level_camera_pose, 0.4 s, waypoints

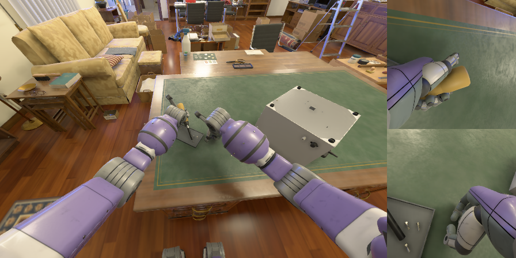R 79 540 374, -31 94 -11, 63 29 72, 2, tips 18 35 107, 18 59 108, 7 43 74, -10 40 66. L -26 492 546, 59 24 77, 55 -82 -16, 0, tips 65 -96 79, 21 -32 80, 5 -27 64, -11 -28 57. Base. Head -5 50. Camera 550, 0 77 64, 100 0 0
R520635344469594489563529572002t500500500i500500500m500500500r500500500 L494623387559524577555418484000t500500500i500500500m500500500r500500500 B500500500 E500500

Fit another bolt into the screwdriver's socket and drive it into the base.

R520635343469594489563529572001i501500501 L494623386559525577555418485000t499500501i501499493m500498497r500499497
